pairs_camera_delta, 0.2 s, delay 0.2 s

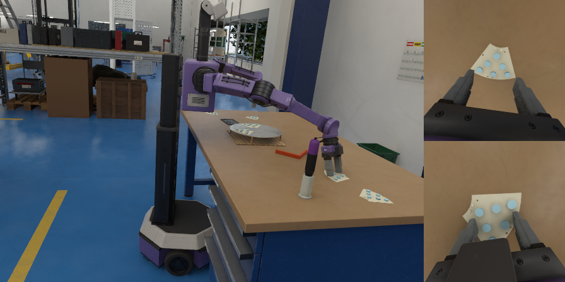R 548 138 1415, 15 99 4, -75 14 -64, 66. L 322 -275 2421, -8 95 29, 20 -27 94, 72. Base. Camera 523, 8 -95 -29

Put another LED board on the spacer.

R: position x=+0 y=+1 z=+0 grip=-26 | L: position x=+0 y=+0 z=+0 | base forward=+0 left=+0 turn_left=+0.0
